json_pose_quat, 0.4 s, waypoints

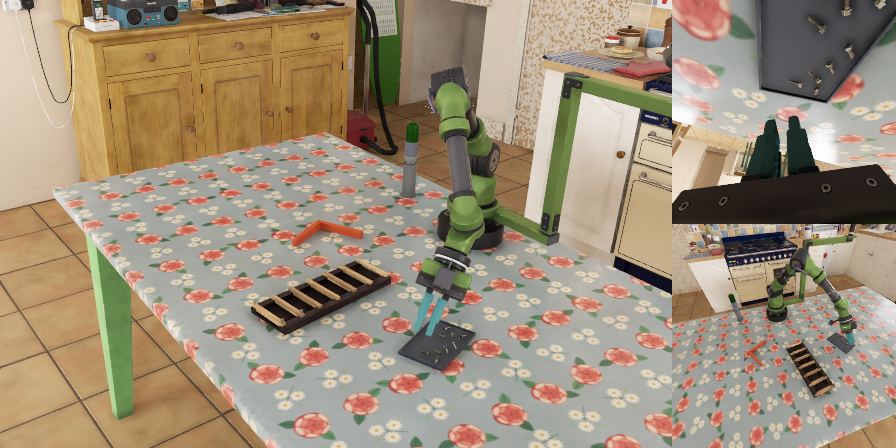R 458 327 68, 60 19 -77, -58 77 -26, 13. Camera 1245 1129 814, -53 -73 -43, -82 58 2
{"arm": {"position": [0.458, 0.327, 0.068], "rotation": [0.335, -0.335, 0.880, -0.021], "gripper": 0.013}}

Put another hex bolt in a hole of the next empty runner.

{"arm": {"position": [0.441, 0.353, 0.034], "rotation": [0.367, -0.253, 0.889, 0.103]}}
